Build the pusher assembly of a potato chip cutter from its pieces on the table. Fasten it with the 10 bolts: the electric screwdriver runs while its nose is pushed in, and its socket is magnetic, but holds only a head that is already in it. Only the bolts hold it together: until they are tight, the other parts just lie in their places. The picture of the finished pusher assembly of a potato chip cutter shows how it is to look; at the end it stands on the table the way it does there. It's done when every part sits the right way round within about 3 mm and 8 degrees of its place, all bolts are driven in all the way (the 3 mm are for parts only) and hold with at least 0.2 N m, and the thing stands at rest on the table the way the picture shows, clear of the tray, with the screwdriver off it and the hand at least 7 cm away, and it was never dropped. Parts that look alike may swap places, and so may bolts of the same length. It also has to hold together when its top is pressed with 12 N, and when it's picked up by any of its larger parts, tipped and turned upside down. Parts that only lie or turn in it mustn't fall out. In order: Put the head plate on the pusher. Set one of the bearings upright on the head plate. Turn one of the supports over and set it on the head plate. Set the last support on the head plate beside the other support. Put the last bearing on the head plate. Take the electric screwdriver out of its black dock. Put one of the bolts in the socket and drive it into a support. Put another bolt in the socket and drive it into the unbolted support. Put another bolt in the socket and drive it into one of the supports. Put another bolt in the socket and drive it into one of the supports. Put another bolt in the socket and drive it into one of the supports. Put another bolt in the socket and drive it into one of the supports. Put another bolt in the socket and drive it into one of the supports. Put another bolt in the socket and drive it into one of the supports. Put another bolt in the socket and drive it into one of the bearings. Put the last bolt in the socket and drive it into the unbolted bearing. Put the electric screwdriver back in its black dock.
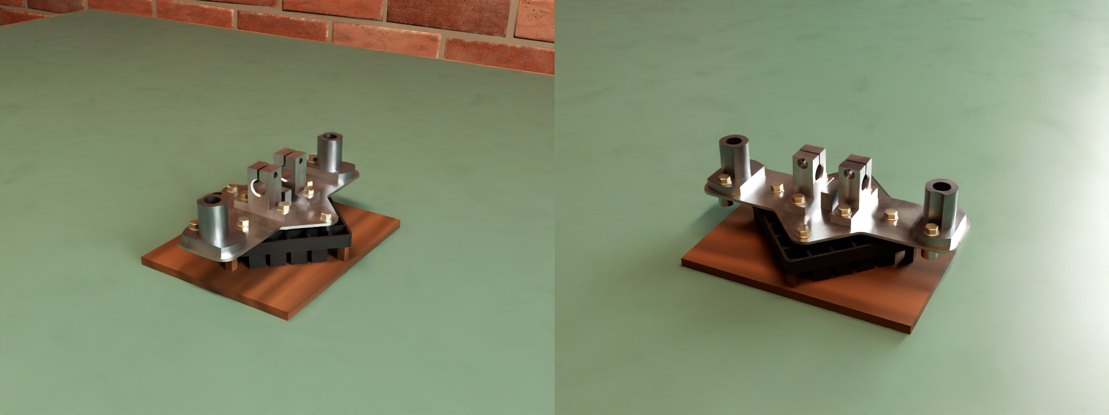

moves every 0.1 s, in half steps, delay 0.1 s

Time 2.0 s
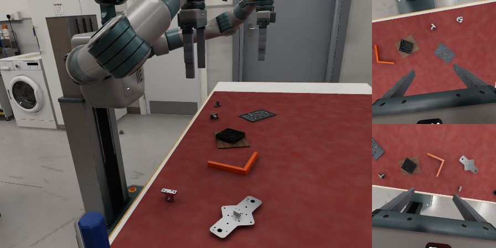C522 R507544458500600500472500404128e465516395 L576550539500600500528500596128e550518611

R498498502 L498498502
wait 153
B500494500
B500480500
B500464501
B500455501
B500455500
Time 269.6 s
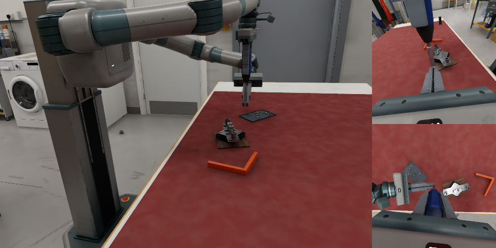C522 R560564533500600500461500408034e513504462 L559598534476551417404500528003e512552645

R502488496500494500500
R506486496502490500500
R510488496502484500500
R514490496500482500500
R510492496500486498500
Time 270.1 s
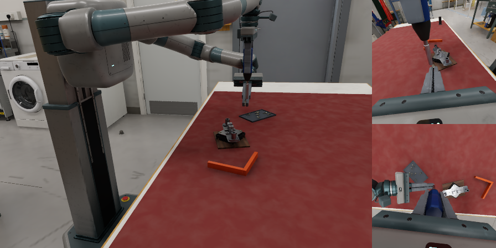C522 R562562532499600500469500405034e513503463 L559598534476551417404500528003e512552645

R506494496500492498500
hold
L498498498
hold
hold
hold
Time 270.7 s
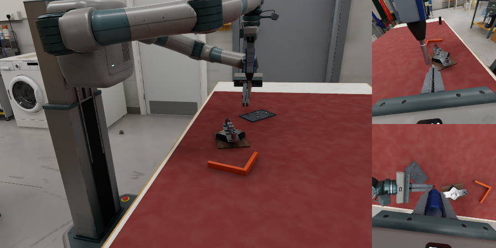C522 R563562532500600500472500404034e513503463 L560598534476551417404500528003e512552645

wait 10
R494496500
R492498500
R488500500
R486502500
R484502500
R486502500
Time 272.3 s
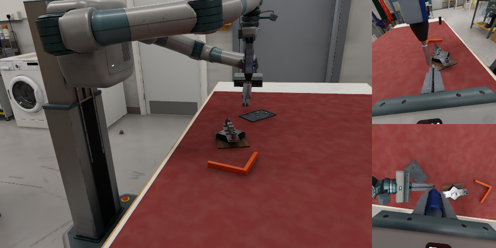C522 R562563533500600500472500404034e513504462 L560598534476551417404500528003e512552645

R486500498
R490500498
hold
R496498498
R496498500
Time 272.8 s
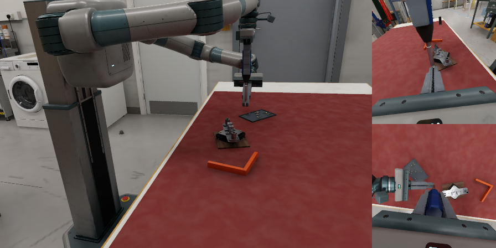C522 R560564533500600500472500404034e513504461 L560598534476551417404500528003e512552645

R496500500
hold
R498498498
R498498498
hold
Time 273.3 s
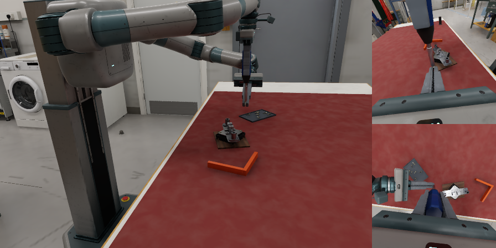C522 R560565533500600500472500404034e513505462 L560598534476551417404500528003e512552645

R496500498
R496500498
R496494498
hold
hold
hold
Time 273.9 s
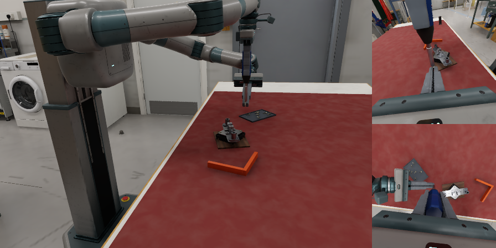C522 R560565533500600500472500404034e513505462 L560598534476551417404500528003e512552645

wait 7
R496496498
R494498496
R494498494
R494498492
R496496496
R496496500
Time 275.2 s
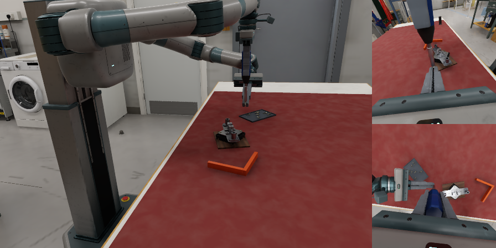C522 R560565532500600501472501404034e513505460 L559599534476551417404500528003e512552645

R498496506
R498496508
R500496504
hold
R498496496502500500500
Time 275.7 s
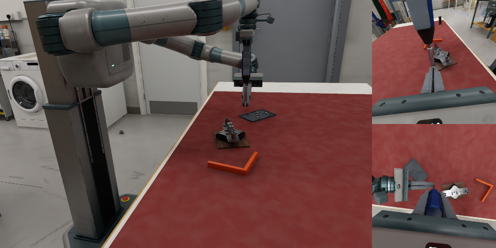C522 R560565533500600499472499404034e513504463 L560598534476551417404500528003e512552645

R496498492
R496498492
R496498496
R496498498500488500500
R496498500498468500500
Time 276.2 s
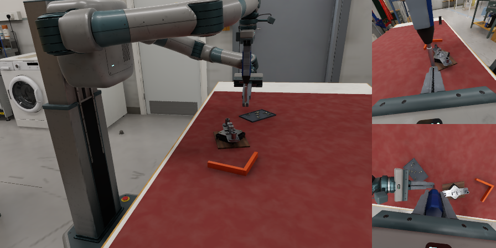C522 R560565533500600501477500403034e513505461 L559599534476551417404500528003e512552645

R496498500500448500500
R496500498500432500500
R496500498500428500500
R496498498500432500500
R496498500500464500500
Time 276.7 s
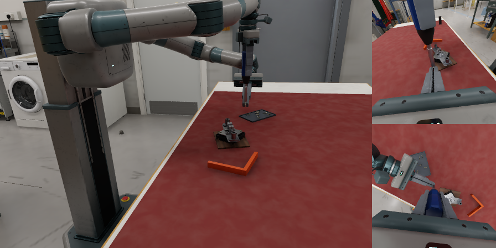C522 R560566533500600501522501402034e513505461 L559598534476551417404500528003e512552645

R498496498498512500500
R496496498498558500500
R496494496498584500500
R496496496500598500500
R498496496500604500500
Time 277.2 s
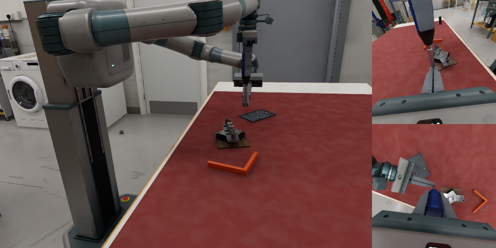C522 R560566533500600500484500401034e513505462 L560598534476551417404500528000e512552645

R498496496500608500500
R496496498500610500500
R496496498500574498500
R496494500500510498500
R498494498500456500500
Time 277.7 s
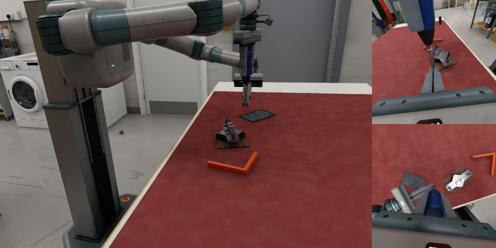C522 R560566533500600500429500430034e513504461 L560598534476551417404500528000e512552645

R498494500500428500500
R498494500500436500500
R496494500500462498500
hold
R496494498500496500500
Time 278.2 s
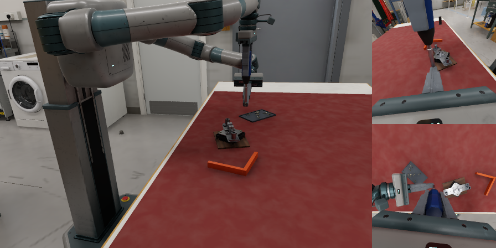C522 R560566533500600500460500408034e513504461 L560598534476551417404500528000e512552645

hold
R498496498
hold
hold
hold
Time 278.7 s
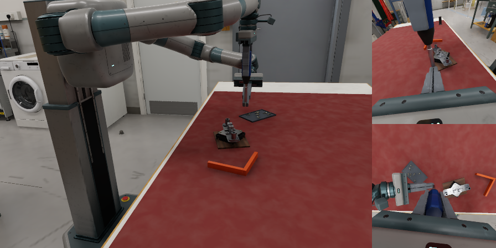C522 R560566533499600500461500408034e513504462 L560598534476551417404500528002e512552645

hold
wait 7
L498498500500500500514
L498498500500500500510
hold
R496492498 L498498500
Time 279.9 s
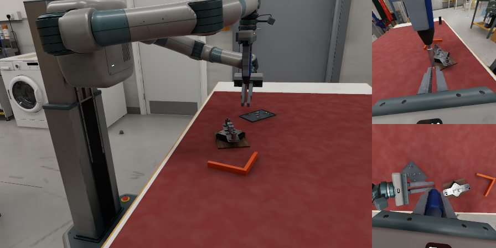C522 R560566533500600500461500408034e513504462 L560598534476551417404500528013e512552645

R496490498 L498498504
R494484496500506500500 L502500514500502498500
R490482490500514500500 L507502526500504494500
R482486482500528500500 L511506530500510484500
R473494473500540500500 L513508530501516472540
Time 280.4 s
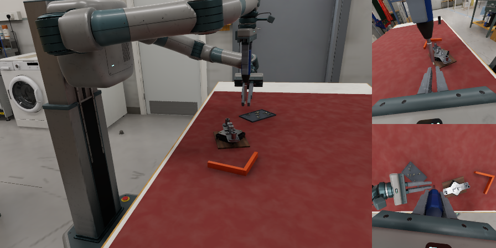C522 R559564532500600500454500411034e513503460 L561599538476551418405503530013e511552646

R465502465500552500500 L515508522501524462540
R461508459500558500500 L514506516501530454536
R459512457500562500500e497520448 L514506510499536450500
R459512457500564500500 L514506510499538448500
R459514459500564502500 L514508510501538450500
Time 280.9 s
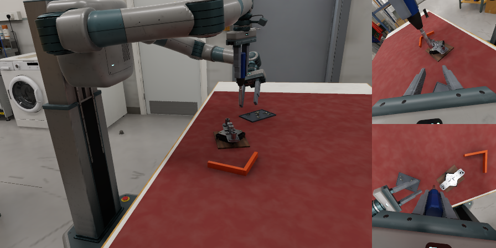C522 R551566523500600500420500440034e512506447 L565601542476559423421535551055e513551644

R459514459500564502500 L512508510501540450500
R457514457500562502500 L514506510501540452500
R457512457500560500500 L514506508501542452500
R459516459500552500500 L514506508501544454500
R463520463500542500500 L514506508501544454500
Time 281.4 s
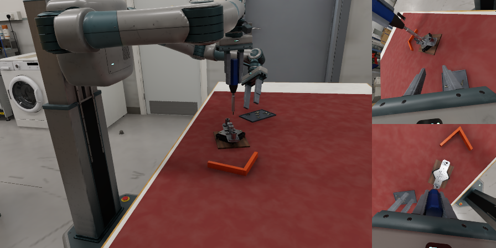C522 R542570514500600500401500484034e510509435 L569604544477568431460558571055e515551641

R473530473500528500500 L514506510499546456500
R482538482500516500500 L512506510499546456500
R492540492 L514504510501548458500
R496536496 L514504510501548458500
R496524498 L514502510501548458500
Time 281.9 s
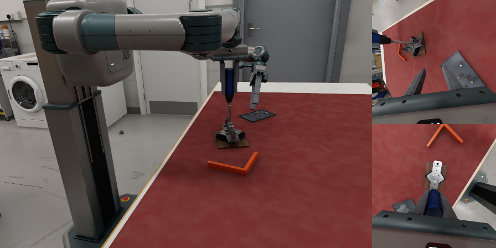C522 R539579510500600500400500497034e508514431 L573605547477576439509564576055e518551637

R496510498 L512502510501550460500
R496500498 L514502510501552462500
L514502510501552464500
L514502510501552464500e521492481
L514502510501552466500
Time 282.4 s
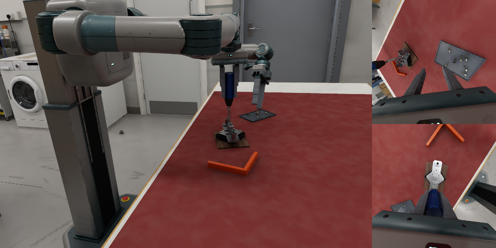C522 R539581510500600500400500497034e508515431 L576606549478582448556555563055e522549634

R498496500 L514500510501554466500
L514500512501556468500
L514500510501556468500
L514502510501556470500
L514504510501556472500
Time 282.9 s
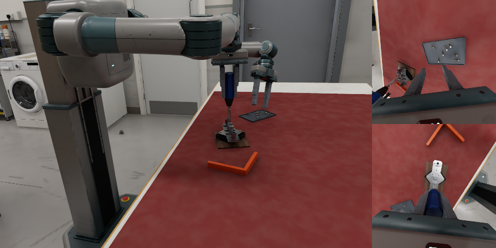C522 R539581510500600500400500497034e508516431 L580607552479588458588536530055e525548630

L514504510501558474500
L514506510501558474500
L514508510501558476500
L514508512501558476500
L514508510501560478500e519488473
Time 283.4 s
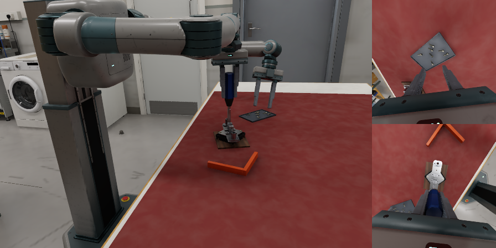C522 R539581510500600500400500497034e508516431 L584609554479592468598517487055e528547625

L514508510503560480500
L514510512504560482500
L514508512504562482500
L514508512502562484500
L514506510502562484500
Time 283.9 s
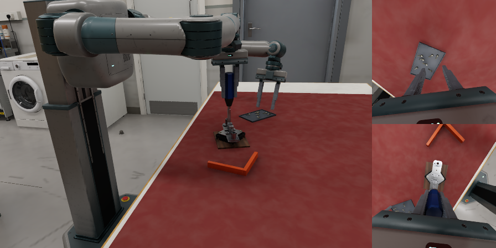C522 R539581510500600500400500497034e508516431 L588612557480596480579504439055e532545620

L514506510502560486500
L512506508504556488500
L510506508504548492500
L506502506502534494500
L504500504500520496500
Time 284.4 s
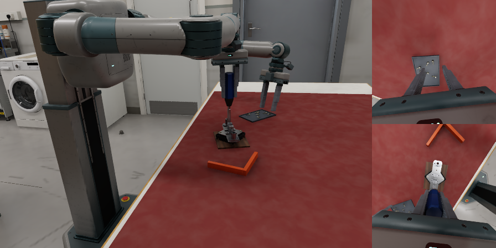C522 R539581510500600500400500497034e508516431 L591614559481597489552500415055e534543616

hold
hold
hold
hold
L496496498
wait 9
R496496498
R496498498
R496500498
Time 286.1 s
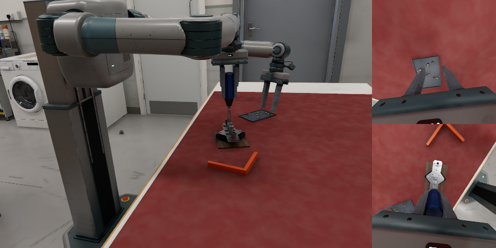C522 R539581510500600500400500497034e508516431 L591614559481598489549500413055e534543616

hold
R498500498
R498500498
R498500498
R498500498
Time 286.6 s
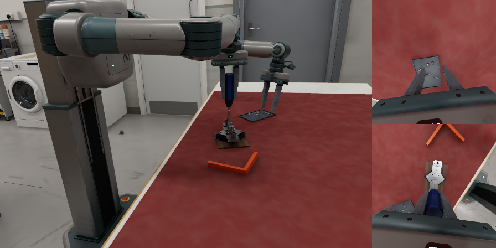C522 R539582510500600500400500497034e508517431 L591614559481598489549500413055e534543616

R500500498
R500500500
R498500502
R496500504
R494500502
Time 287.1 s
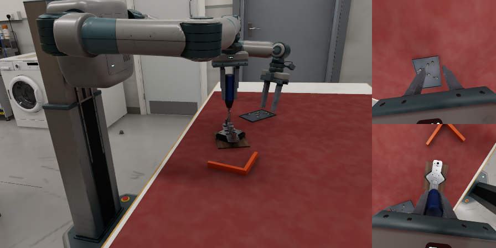C522 R539583510499600500400499497034e508517431 L591614559481598489549500413055e534543616

R492500500502500500500
R492500496
R494500494
R498500494
R500500494
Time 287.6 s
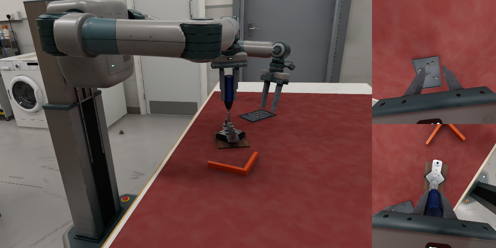C522 R538584510500600500400500497034e508518430 L591614559481598489549500413055e534543616

R502500496
R502500500
hold
R498498502
R496498502
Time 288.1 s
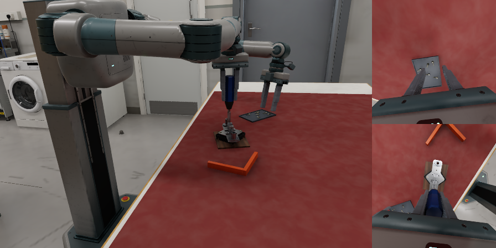C522 R539584510499600500400499497034e508518431 L591614559481598489549500413055e534543616

R496498500
hold
R496498498
hold
hold
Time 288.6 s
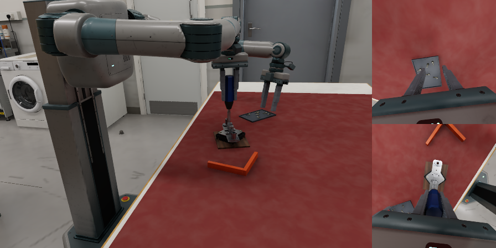C522 R539584510500600500400500497034e508518431 L591614559481598489549500413055e534543616

hold
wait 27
L498496498502498500500
R498498498 L498496498502496500500
R498500498 L496496498504486500500
R498502498 L494494498506474502500
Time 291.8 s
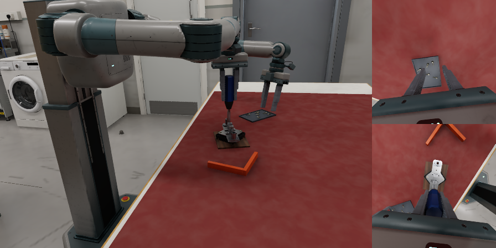C522 R539584510500600500400500497034e508518430 L591614559482598490552501415055e534543616

R498504498 L494492498510460502500
R498506498 L492490496514450504500e504494494
R498508498 L492490496516442504500
R498510498 L492488496516440504500
L490490498514438502500
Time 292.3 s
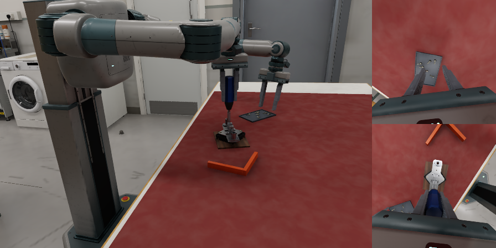C522 R539585510499600500400499497034e508519430 L590612559483598493580510441055e534542616

R498508498 L490488496514438502500
R498508498 L490490498514438502500
R498510498 L492488498516438502500
L492490496516438500500
R498512498 L492488496514436500500
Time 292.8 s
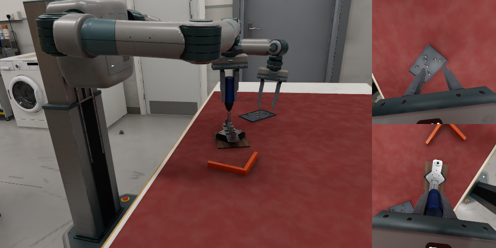C522 R539585510499600500400499497034e508519430 L588610558485599496598515488055e534543616

L492490496514436500500
R498514498 L492490498514436500500e504496494
L492490496514438500500
L494490496512438498500
L492494496512438498500
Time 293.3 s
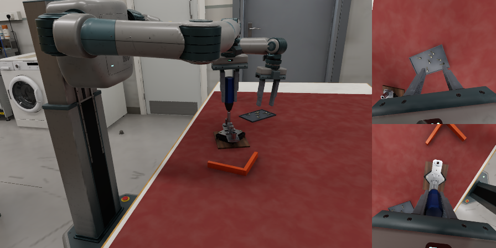C522 R539586510499600500400499497034e508519431 L587608558487599500592512538055e534543616

L492498498512436498500
L492498496512436498500
L492496496512438498500
L492496494512438496500
L492498496512438496500
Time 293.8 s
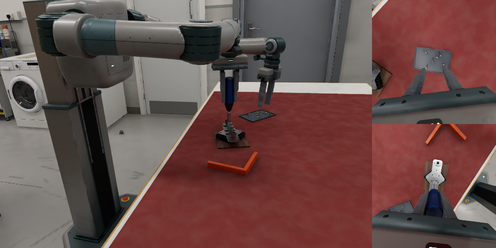C522 R539586510499600500400499497034e508519431 L586608557488599503563505578055e534544616

L492498496512436496500
L492498498512436496500
L492498496512436494500e502502492
L492498496512438494500
L492498496512438494500
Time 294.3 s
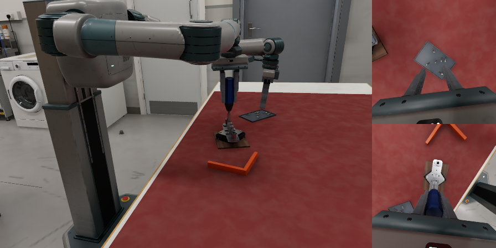C522 R539586510499600500400499497034e508519431 L584608557490599507517495598055e533546615

L492498498510438494500
L492500498510436492500
L492500496510436492500e500506494
L490502496510438492500e504492496
L490504496510438492500
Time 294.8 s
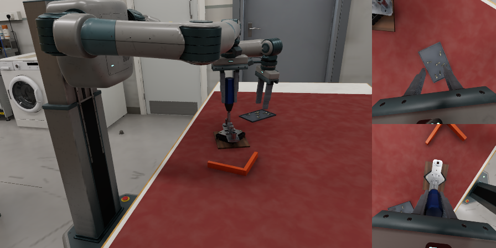C522 R539586510499600500400499497034e508519430 L583609556492599510468487594055e533547614

L492506498510438490500
L492508496510436490500
L492506496510436490500e500510490
L492506496510438488500
L492506496508438488500e506492498
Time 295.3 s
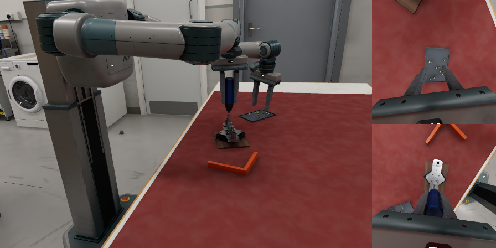C522 R539586510499600500400499497034e508519430 L581610556494599515426486566055e533548613

L490508496508438488500
L492506498508438488500
L492506498508438488500
L492506496508438486500e498512488
L492508496508438486500
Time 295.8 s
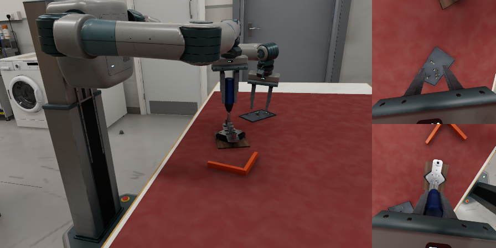C522 R539587510499600500400499497035e508520430 L580612555495598518403491522055e533550612

L492506496506444486500
L494504498506450488500
L494502498504464492500
L496502498502478496500
L498500498502490498500
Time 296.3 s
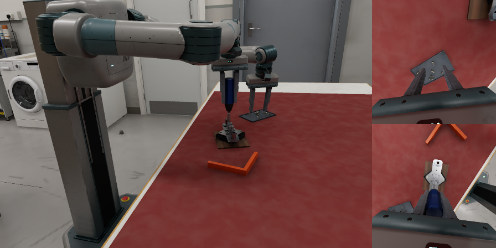C522 R539587510500600500400500497035e508519430 L578614555497598520401499487055e532552611

hold
hold
hold
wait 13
L498498500500498500460
L496500500502496500460
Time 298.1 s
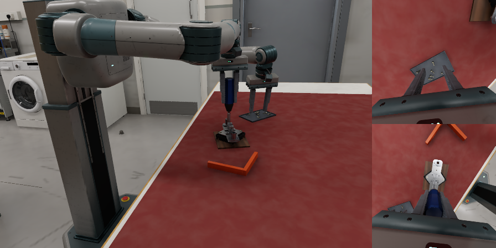C522 R539587510499600500400500497035e508519430 L579614555497598521401500486055e532552611

L496504500506492500460
L496510500514484502486
L494516502520478505500
L494520502518478506500
L496522500514484502500
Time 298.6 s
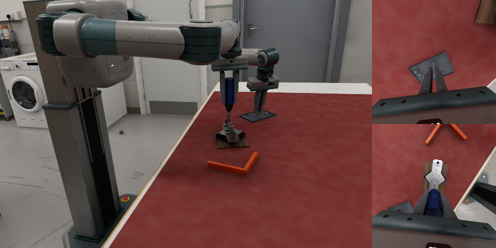C522 R539587510499600500400500497035e508519430 L578617555491595530404499473009e534554604

L498518500508490500500
L498512500
L498506500
L498506500
L498506498
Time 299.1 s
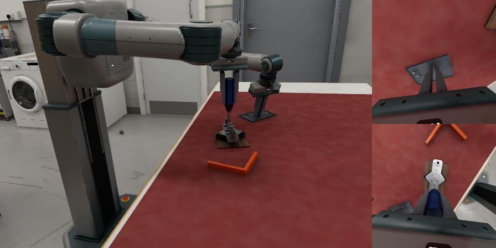C522 R539587510499600500400500497035e508519430 L578620556489594532405500469009e534555602

L498506498
hold
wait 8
L498500500
L498500500500500500490
hold
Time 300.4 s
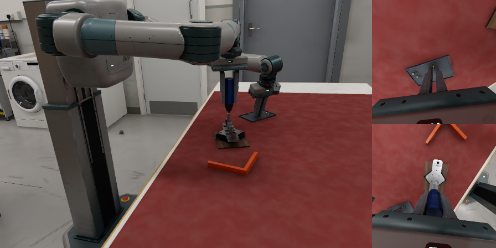C522 R539587510500600500400500497035e508519430 L578621556489594532405500469009e533556602

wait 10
L498498500
L498494500
L494482496496502502500e504488504
L490470488490504502500
L481460475476508505500
